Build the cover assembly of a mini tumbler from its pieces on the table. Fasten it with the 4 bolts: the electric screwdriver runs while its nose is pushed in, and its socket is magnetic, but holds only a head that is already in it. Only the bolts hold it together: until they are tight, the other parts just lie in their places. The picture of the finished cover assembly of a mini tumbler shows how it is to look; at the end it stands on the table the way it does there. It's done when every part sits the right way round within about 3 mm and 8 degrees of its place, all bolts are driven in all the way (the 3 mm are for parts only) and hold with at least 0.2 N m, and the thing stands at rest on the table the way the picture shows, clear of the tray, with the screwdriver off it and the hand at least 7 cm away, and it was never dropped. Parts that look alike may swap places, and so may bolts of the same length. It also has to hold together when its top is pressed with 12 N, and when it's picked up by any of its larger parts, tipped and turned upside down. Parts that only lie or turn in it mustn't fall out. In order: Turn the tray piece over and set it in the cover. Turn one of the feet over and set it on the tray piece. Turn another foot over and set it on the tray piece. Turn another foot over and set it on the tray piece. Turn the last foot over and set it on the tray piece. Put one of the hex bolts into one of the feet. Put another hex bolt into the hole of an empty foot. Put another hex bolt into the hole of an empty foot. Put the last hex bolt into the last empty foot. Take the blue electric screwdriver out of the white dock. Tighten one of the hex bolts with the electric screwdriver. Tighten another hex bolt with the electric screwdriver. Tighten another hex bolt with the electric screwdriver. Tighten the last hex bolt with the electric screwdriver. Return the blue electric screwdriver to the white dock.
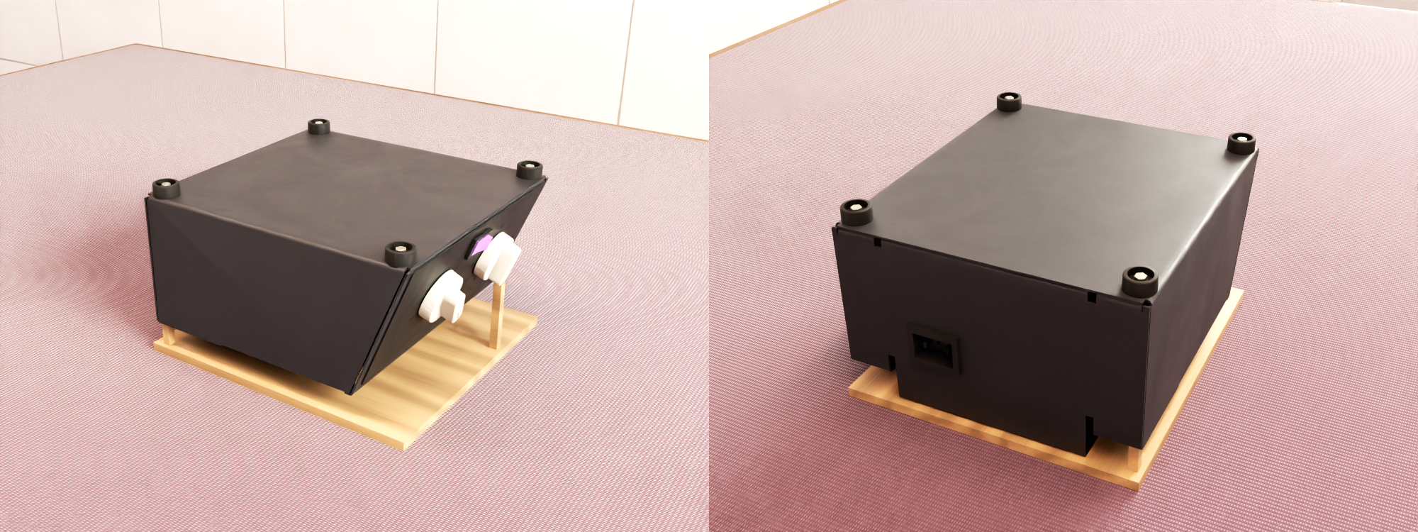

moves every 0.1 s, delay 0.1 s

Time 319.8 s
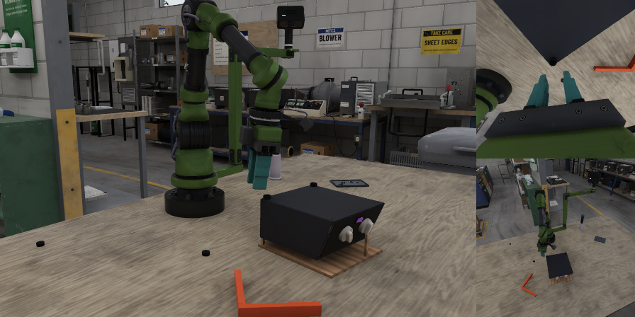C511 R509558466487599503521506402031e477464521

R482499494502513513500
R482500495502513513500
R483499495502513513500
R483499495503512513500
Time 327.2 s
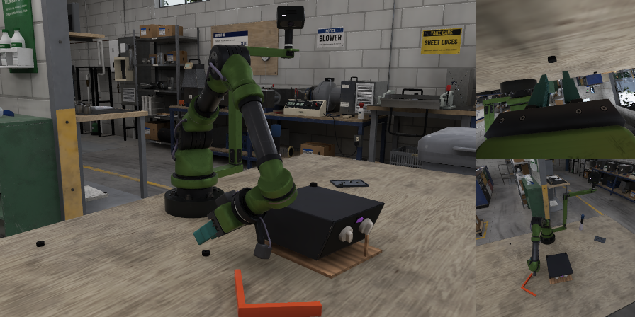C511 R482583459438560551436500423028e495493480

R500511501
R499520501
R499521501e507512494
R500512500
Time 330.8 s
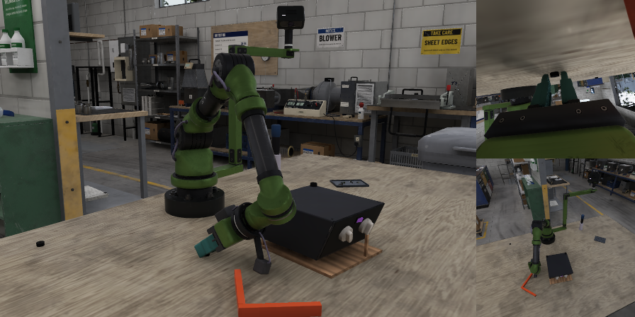C511 R482591459438560551436500423022e497498477

hold
R500500500500500500497
hold
R500500500500500500497
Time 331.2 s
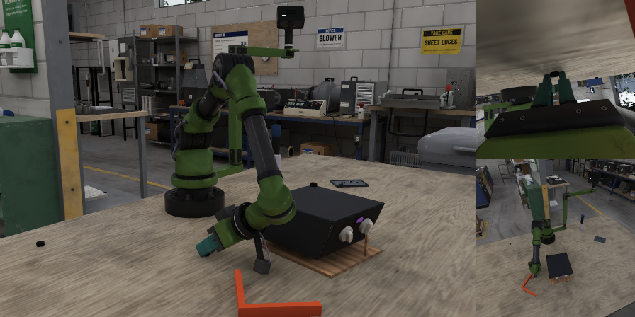C511 R482591459438560551436500423016e497498477

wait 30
R500499500
R499493500
R500486501
R502475500500499499500
R504466499499498496500
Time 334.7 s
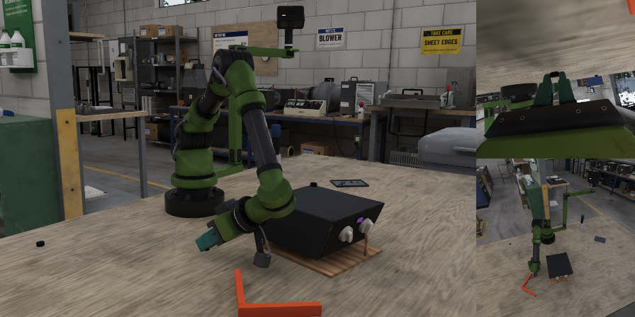C511 R482586460439560551436500423016e497496479

R508463498497496492500
R514465498496493488500
R518467498496492486500
R519468498496492485500
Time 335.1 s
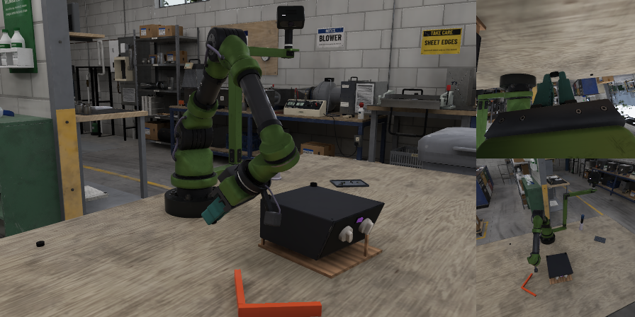C511 R486571459444571543443505418016e494484488

R519471497496492484500
R520474497495491484500
R523478497495491485500
R525482497495492485500
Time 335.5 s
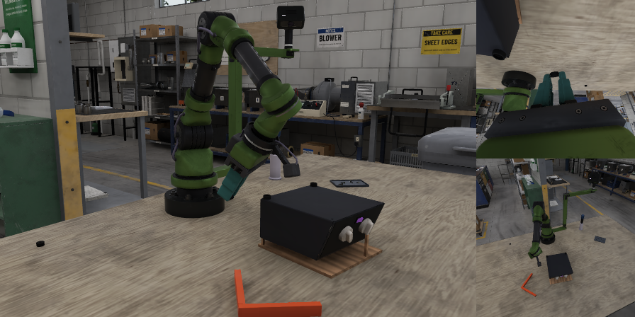C511 R495559458458585531456511411016e488474499

R526487498496492484500
R528492498496492484500
R529497498495492484500
R530499498495492484500
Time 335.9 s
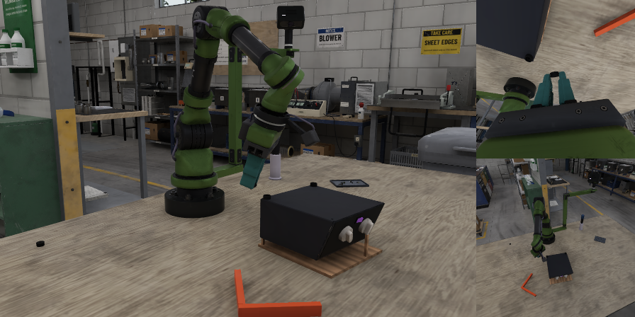C511 R507554456476595521470513405016e485470506

R531501498495492484500
R531501498495492484500
R531501498495491484500
R531500498495491484500
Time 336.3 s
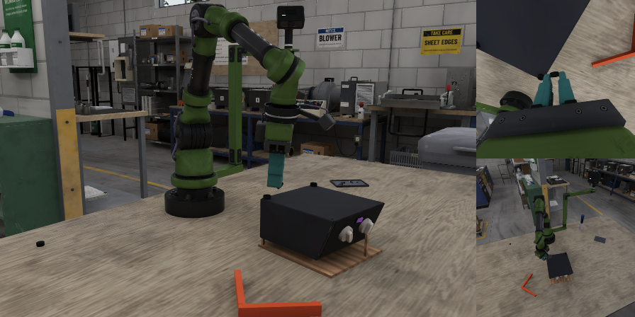C511 R520554456497599512485512402016e483468509

R531500498495492484500
R530499499495492484500
R530499499495492484500e494499500
R529500499495492485500
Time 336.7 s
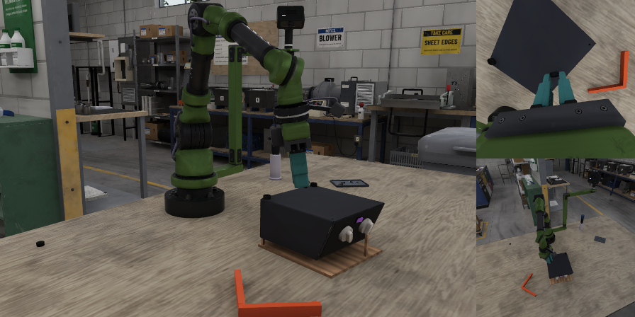C511 R533554455519598506500506400016e482467510

R522506499496494488500
R515513500498496492500
R507515499499498496500
R502513500
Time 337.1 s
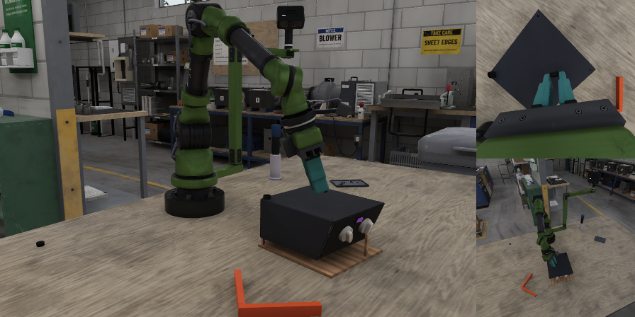C511 R542558455533594504509501400016e481468508

R500508500
hold
hold
hold
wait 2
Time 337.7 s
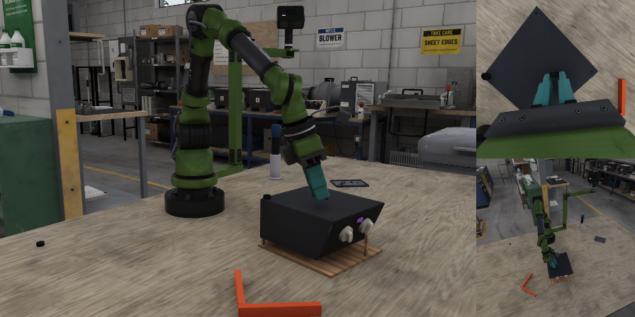C511 R542560455534594503509500400016e481469507

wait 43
R500502500
R500508500
R500511499
R500508499
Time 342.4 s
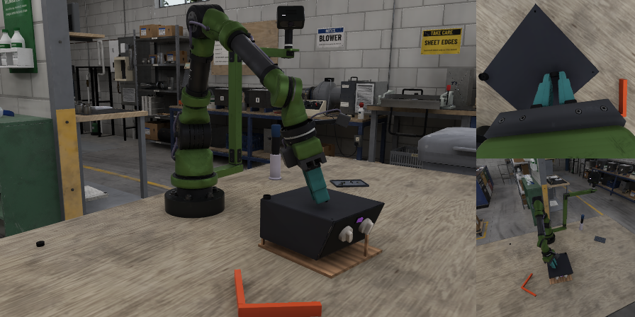C511 R542562455534594503509500400016e481469506

hold
R500501500
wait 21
R500500500500500500511
hold
hold
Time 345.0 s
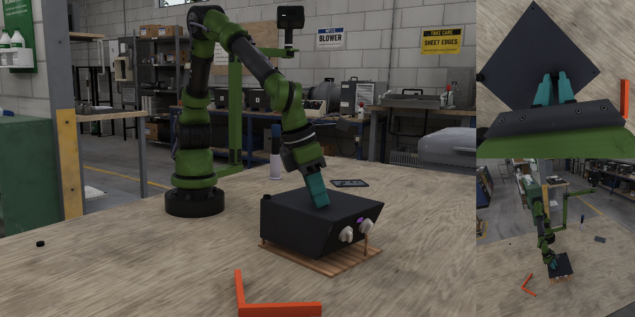C511 R542564454534594503509500400016e482470505

hold
hold
hold
hold
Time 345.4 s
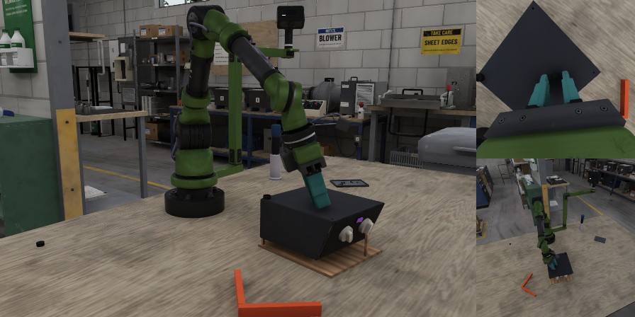C511 R542564454534594503509500400027e482469505

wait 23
R500496500
R500491500
R502490502499500503500
R506491504499500507500
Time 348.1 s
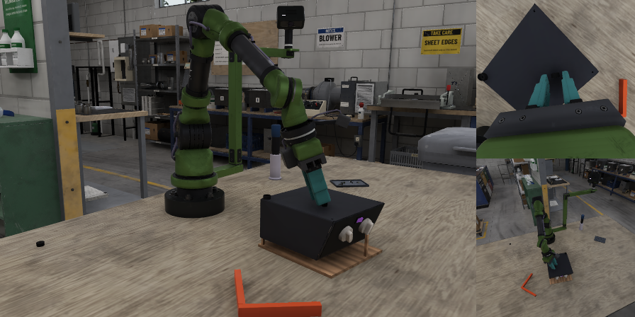C511 R542561454533594503509500400027e481469506

R510494506499500512500
R512499508499500516500
R513502508499500517500
R513503508499500516500
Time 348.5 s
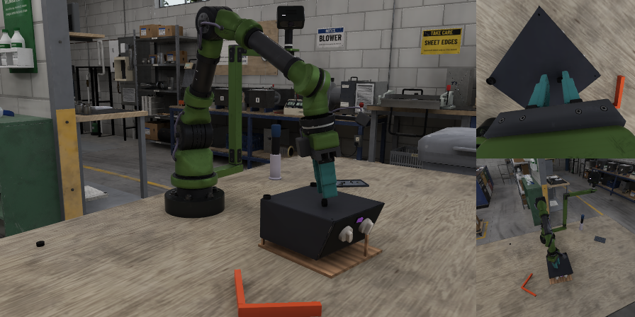C511 R547560457515599502509500400027e487470507

R508505506499500512500
R503507504499500506500
R497506501499500502500
R494504500
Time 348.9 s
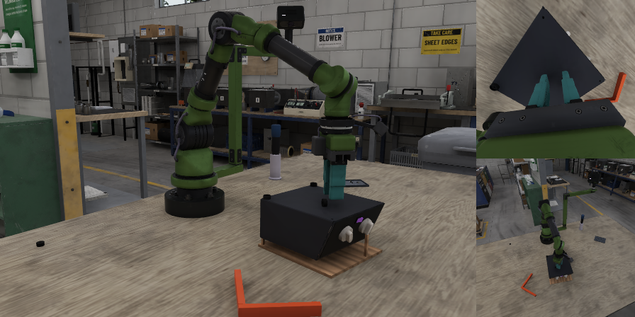C511 R549562460500600500509500400027e495473505

R492501499
R492498499
R494495499
R496492499
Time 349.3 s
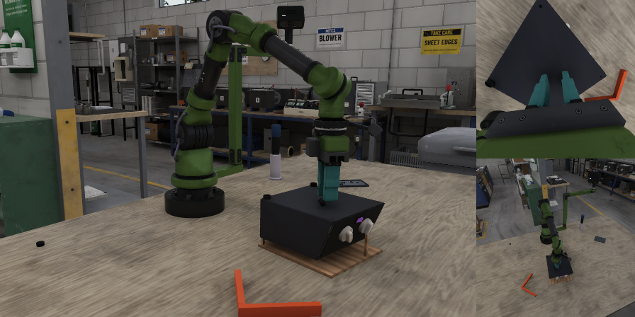C511 R546562459500600500509500400027e493472506

R494493497
R490496493
R488500491
R487501490
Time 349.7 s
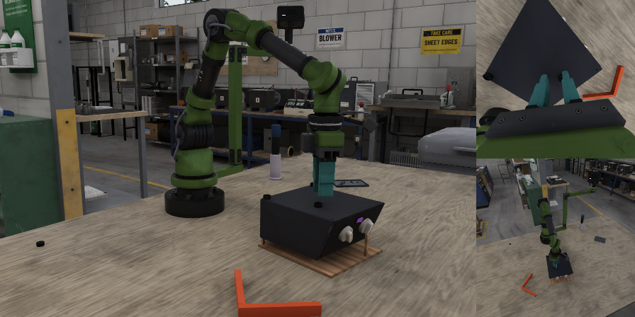C511 R543560457500600500509500400027e492471507

R489502492
R492501494
hold
R499500499
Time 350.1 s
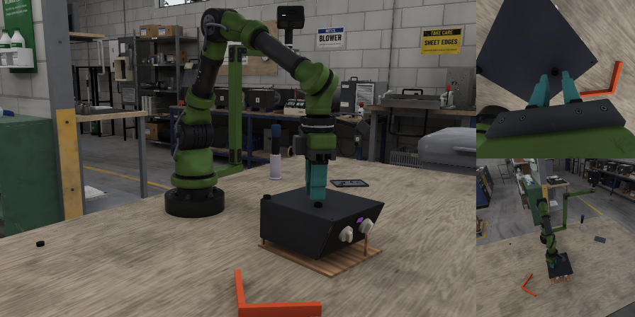C511 R539560454500600500509500400027e490471506

hold
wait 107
R501505500
R502513500
R502515501e501504492
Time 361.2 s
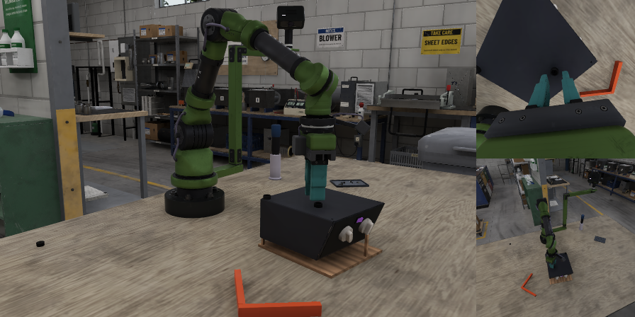C511 R539561454500600500509500400027e490471506

R501509501
hold
hold
hold
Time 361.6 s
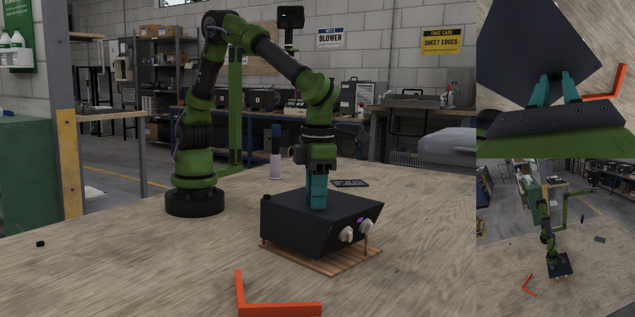C511 R539565454500600500509500400027e491472504

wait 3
R501500500500500500497
hold
R500500500
hold
R500500500500500500497
R500500500
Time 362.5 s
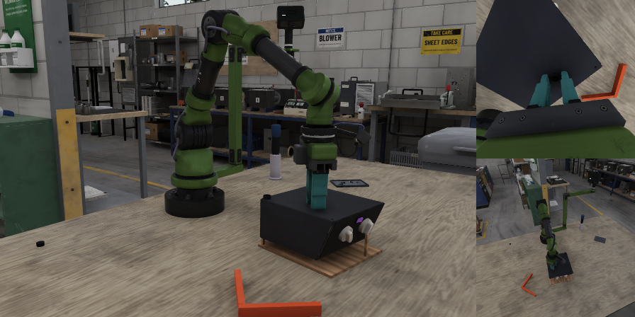C511 R540565454500600500509500400024e491472504

R500500500500500500497
hold
R500500500500500500497
hold
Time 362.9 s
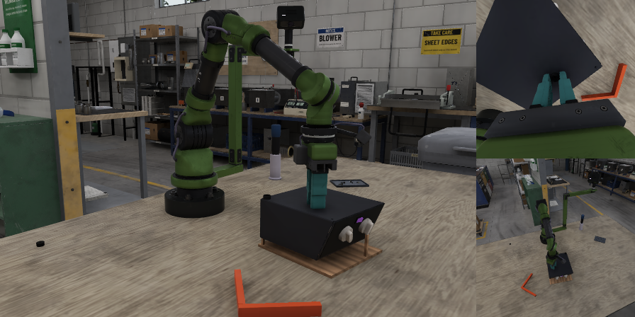C511 R540565454500600500509500400018e491472504

R500500500500500500497
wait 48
R500492498
R500482496
R501476487
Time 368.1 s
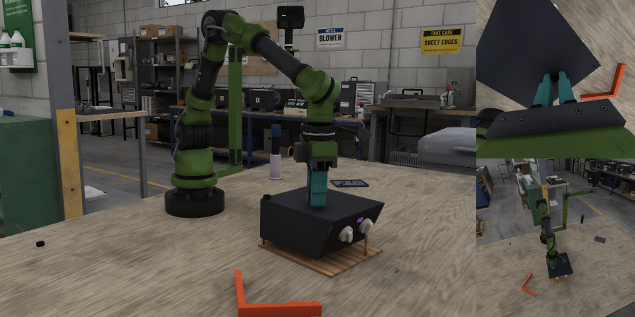C511 R540563454500600500509500400016e491472504

R502477477
R501488471
R501501469
R500513472
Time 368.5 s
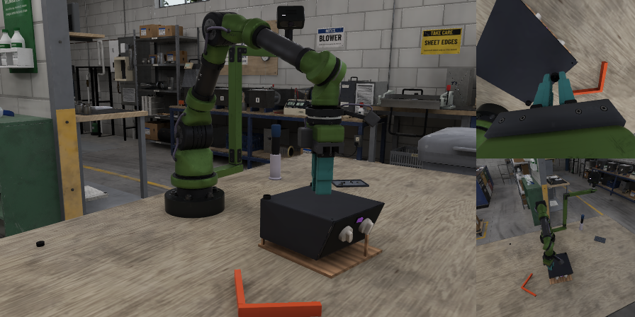C511 R540556444500600500509500400016e491474501

R500519477
R500515486
R500506495500500500500
hold
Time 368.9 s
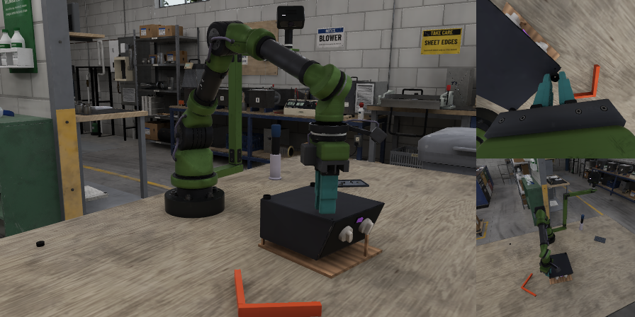C511 R540562436500600500509500400016e494480494

hold
hold
hold
R500500500
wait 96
R503504500
R506509500499500500500
R507510500
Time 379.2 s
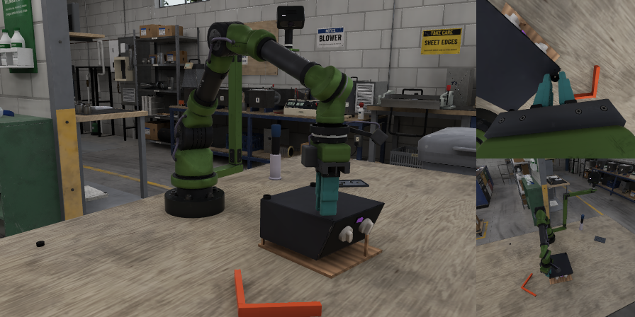C511 R541563436500600500509500400016e494480493

R504507500
R502502499
hold
R500500500
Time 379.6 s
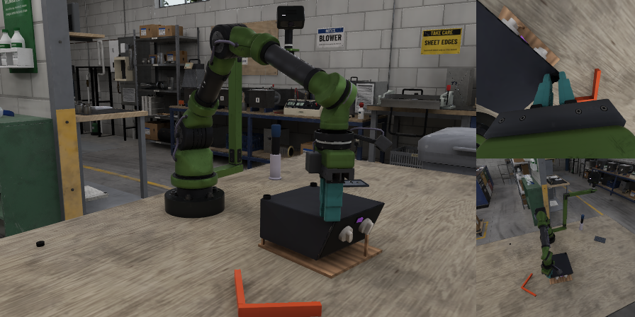C511 R543565435500600499509499400016e496481492

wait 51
R500500500500500500510
hold
hold
hold
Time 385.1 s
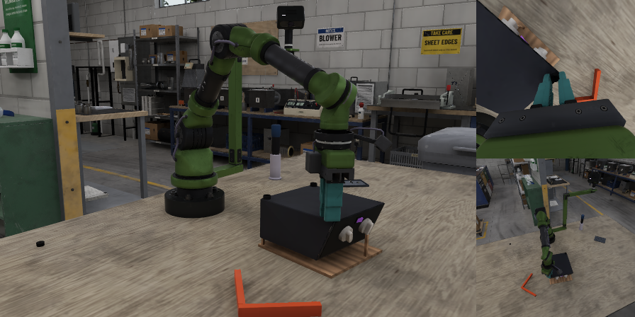C511 R542565436500600499509499400023e496481492

hold
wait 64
R500498500
R499489500
R495480500500501501505
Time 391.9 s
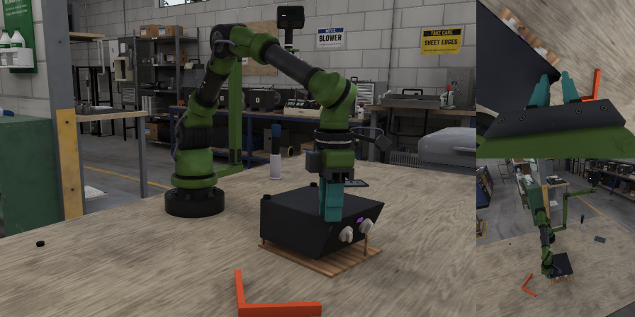C511 R542564436500600499509499400026e496481493

R480480501501502503500
R463485502502504505500
R450490502503506507500
R446493502503507509497
